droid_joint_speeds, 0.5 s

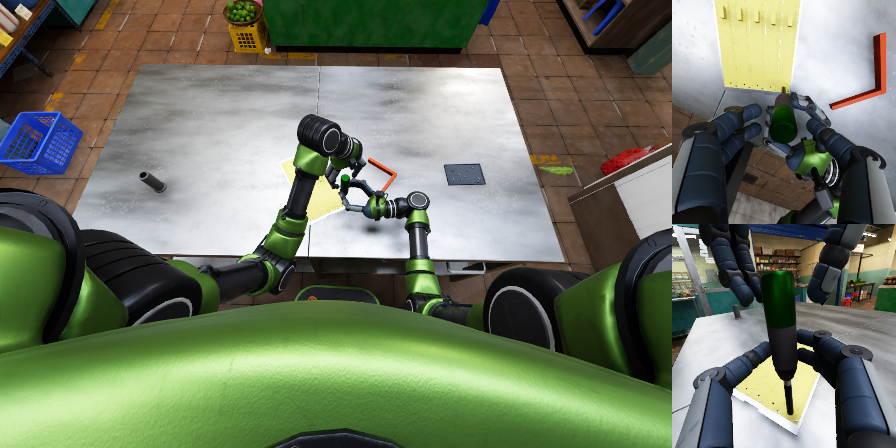R joints 2 -3 87 88 -103 -8, 481 -6 884, 49 87 0, 87 -49 1, 23, tips 0 -21 144, 12 20 146, -12 20 145. L joints -24 12 118 22 -95 153, 486 -1 947, 0 0 -100, 51 -86 0, 49, tips 0 34 145, 12 -32 147, -12 -32 147. Torso joints 597. Base. Camera 89 3 1577, 36 2 -93, 6 -100 0

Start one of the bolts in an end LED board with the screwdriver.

[-0.09, -0.18, 0.26, -0.32, 0.17, -0.39, 0.93, 0.000, -0.001, 0.002, 0.000, 0.000, -0.002, 0.000, 0.000, 0.000, 0.00, 0.12, 0.35, 0.01, -0.20, 0.08, 0.61, 0.000, 0.000, 0.000, 0.000, -0.002, 0.001, 0.000, 0.000, 0.000, 0.000, 0.000, 0.000, 0.000]
